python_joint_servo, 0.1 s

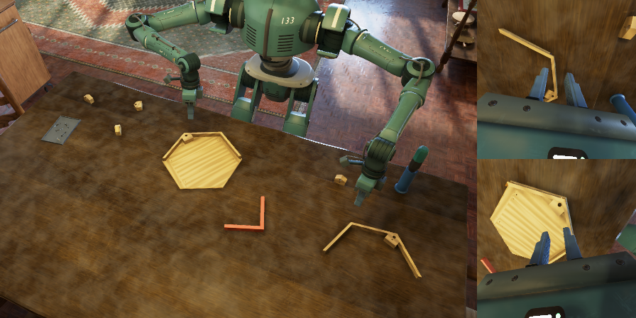R joints 73 59 -83 130 70 -86 -42, 370 -209 146, 15 1 -99, -91 -38 -14, 24. L joints 92 67 -106 81 -88 70 -88, 501 459 132, 11 0 -99, -97 20 -11, 30. Torso joints 392. Base. Camera 1258 350 1111, -59 -24 -77, -38 92 0
right.servo_j([1.273, 1.036, -1.450, 2.266, 1.229, -1.508, -0.737])
right.gripper.move(0.024)
left.servo_j([1.613, 1.170, -1.851, 1.411, -1.544, 1.226, -1.537])
left.gripper.move(0.030)
torso.move(0.392)
base.move(0.000, 0.000, 0.000)

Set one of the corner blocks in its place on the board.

right.servo_j([1.334, 1.114, -1.383, 2.307, 1.239, -1.518, -0.747])
left.servo_j([1.528, 1.075, -1.851, 1.171, -1.468, 1.218, -1.519])
